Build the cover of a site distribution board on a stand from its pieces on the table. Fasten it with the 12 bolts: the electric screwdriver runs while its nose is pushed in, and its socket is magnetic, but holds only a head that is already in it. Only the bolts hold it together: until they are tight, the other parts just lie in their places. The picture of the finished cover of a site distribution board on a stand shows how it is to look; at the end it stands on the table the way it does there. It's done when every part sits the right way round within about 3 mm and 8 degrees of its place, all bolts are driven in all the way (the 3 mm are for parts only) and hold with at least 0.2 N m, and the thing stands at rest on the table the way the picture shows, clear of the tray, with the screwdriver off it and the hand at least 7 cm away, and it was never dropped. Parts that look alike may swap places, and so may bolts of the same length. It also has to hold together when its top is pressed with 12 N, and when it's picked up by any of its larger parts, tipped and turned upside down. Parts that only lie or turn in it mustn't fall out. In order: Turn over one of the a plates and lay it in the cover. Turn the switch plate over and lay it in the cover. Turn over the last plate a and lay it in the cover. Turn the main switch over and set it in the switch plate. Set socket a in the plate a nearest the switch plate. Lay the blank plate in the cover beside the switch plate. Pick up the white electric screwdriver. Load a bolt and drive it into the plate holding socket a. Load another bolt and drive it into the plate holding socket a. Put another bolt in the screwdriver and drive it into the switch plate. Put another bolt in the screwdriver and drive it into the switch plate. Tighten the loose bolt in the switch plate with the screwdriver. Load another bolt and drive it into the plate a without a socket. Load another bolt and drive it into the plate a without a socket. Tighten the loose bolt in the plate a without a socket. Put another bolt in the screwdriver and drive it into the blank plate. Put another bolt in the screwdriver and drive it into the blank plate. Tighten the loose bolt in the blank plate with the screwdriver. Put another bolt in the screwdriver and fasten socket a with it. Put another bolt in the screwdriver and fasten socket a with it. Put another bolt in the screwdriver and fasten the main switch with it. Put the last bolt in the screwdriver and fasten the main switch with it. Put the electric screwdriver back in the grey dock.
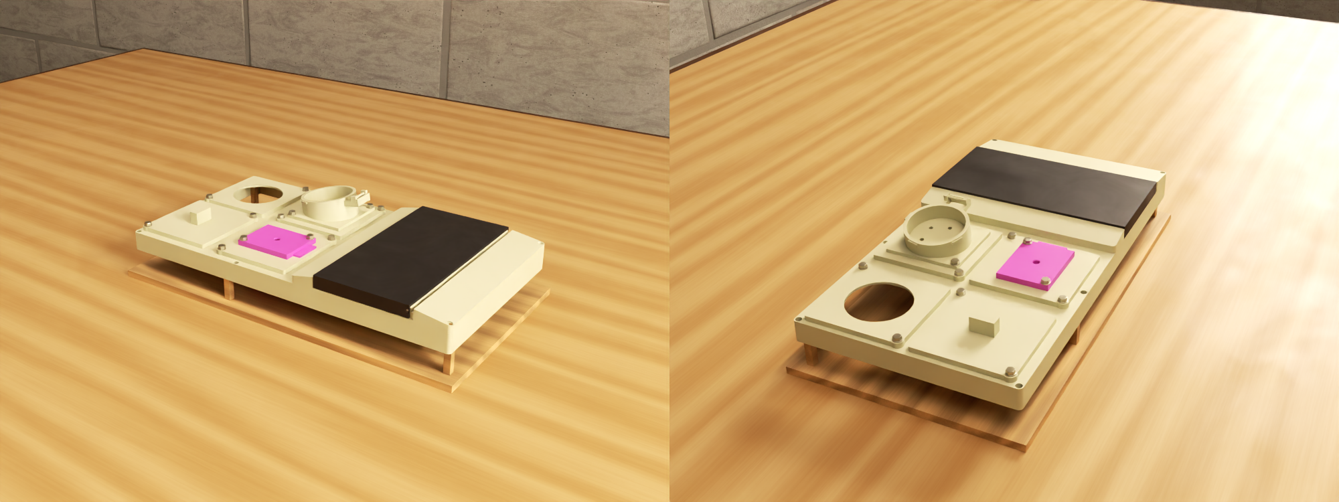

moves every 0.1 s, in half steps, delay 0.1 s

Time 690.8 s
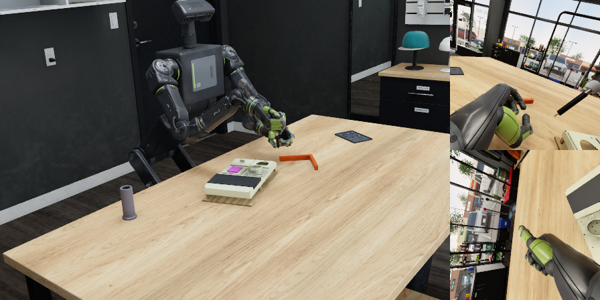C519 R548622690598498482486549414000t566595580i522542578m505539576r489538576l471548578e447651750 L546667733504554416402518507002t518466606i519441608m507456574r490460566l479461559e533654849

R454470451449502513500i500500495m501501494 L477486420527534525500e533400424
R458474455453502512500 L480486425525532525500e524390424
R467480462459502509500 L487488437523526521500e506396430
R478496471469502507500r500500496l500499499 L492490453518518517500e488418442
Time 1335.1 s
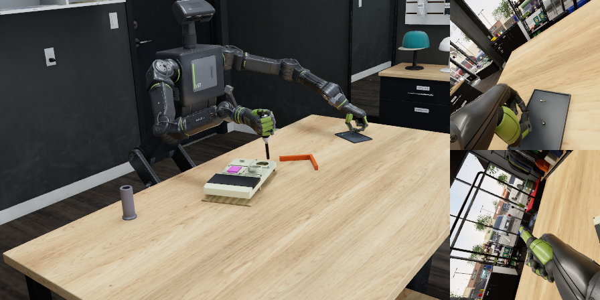C519 R541619676599486490495531405000t565595580i522532567m505528563r489527562l472539572e433644740 L638679807511599490406514531000t517462605i519448608m506456567r490459560l478460554e569618884

Lt501497499
hold
hold
hold
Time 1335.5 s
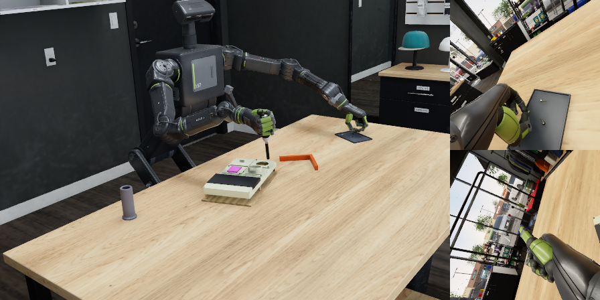C519 R541619676599486490495531405000t565595580i522532567m505528563r489527562l472539572e433644740 L638679807511599490406514531000t518461606i519448608m506456567r490459560l478460554e569618884

hold
L497496502
R502494503504500500500 L493496497
R507490507510498496500 L488494491496500500500
R518482517519494493500 L474492481492500502500
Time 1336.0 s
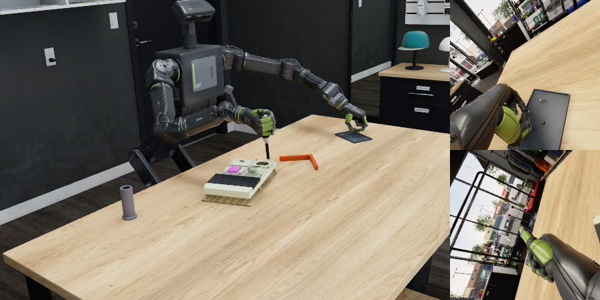C519 R541618676598485490495533406000t565595580i522532567m505528563r489527562l472539572e434644740 L637679807511599490406514531000t518461606i519448608m506456567r490459560l478460554e569618884

R532470530530492488500 L457488472487498506500
R539466537536490485500e534484498 L443488460483498506500
R538468535537490484500 L434492454481498507500
R528474527530492488500 L425494447481498507500e497510495
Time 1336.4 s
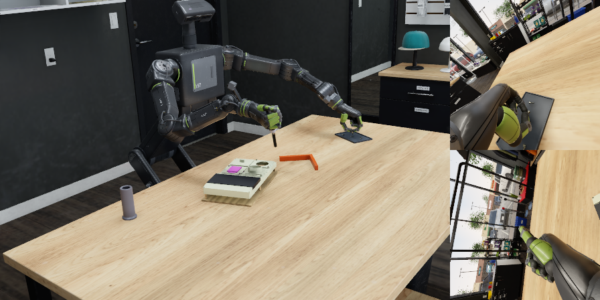C519 R547613681597479492504550414000t565595580i522532567m505528563r489527562l472539572e439642740 L629677800508598482405513529000t518461606i519448608m506456567r490459560l478460554e569619885

R519482519521494492500 L424494446480498505500
R509490511511496495500 L425494447478498506500
R503494505504498500500 L424492448479500508500
L424488448479500508500e492516484
